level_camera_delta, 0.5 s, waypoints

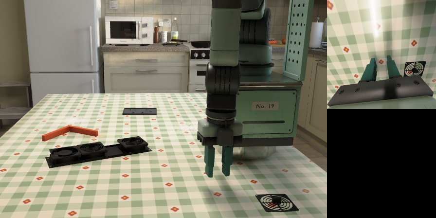R 134 350 760, 0 100 0, 98 0 18, 31. Camera 400, 0 25 97, 100 -1 0

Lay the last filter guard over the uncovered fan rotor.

R629504434500513500500
